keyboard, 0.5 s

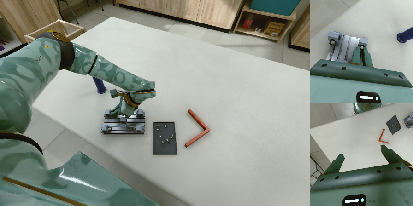R 309 137 95, 0 100 1, -87 0 50, 110. L -179 564 384, -69 73 1, 0 -1 100, 8. Base. Camera 604, 0 79 61, 100 0 0

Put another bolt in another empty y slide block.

L> d1 r1 s1 x8
